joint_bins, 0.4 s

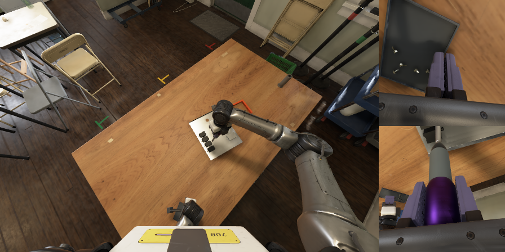R joints 52 35 -73 105 67 -102 44, 424 -155 249, -22 -10 -97, 39 -92 0, 36. L joints -37 -2 -43 106 -30 -90 120, 46 13 51, -9 17 -98, 98 -17 -12, 2. Torso joints 520. Base. Head 0 69. Camera 216 0 884, 36 0 -93, 0 -100 0

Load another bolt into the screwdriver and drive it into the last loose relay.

112 135 148 158 123 129 227 0 176 121 152 120 209 94 50 1 128 128 128 128 128 128
